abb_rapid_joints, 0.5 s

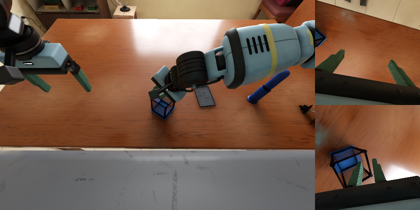R joints 126 26 -111 116 -115 49 -41, 475 -1 874, 31 40 -87, 53 69 50, 24. L joints 124 60 -81 125 100 -99 -114, 410 260 993, 0 0 -100, 0 100 0, 110. Torso joints 390. Base. Head 0 60. Camera 187 0 1276, 50 0 -87, 0 -100 0
T_ROB_R: MoveAbsJ [126.3,26.1,-111.2,116.4,-114.8,48.6,-41.3], vmax, fine, tool0;
T_ROB_R: g_MoveTo 24.4;
T_ROB_L: MoveAbsJ [123.6,59.8,-81.1,124.5,100.1,-99.3,-113.9], vmax, fine, tool0;
T_ROB_L: g_MoveTo 110.0;
Set_torso [390.3];
Set_base [0.0,0.0,0.0];
Set_head [0.0,60.0];

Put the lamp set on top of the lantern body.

T_ROB_R: MoveAbsJ [126.0,25.1,-110.8,115.0,-114.3,48.5,-41.7], vmax, fine, tool0;
Set_base [0.0,-0.1,0.0];
Set_head [-0.2,59.9];
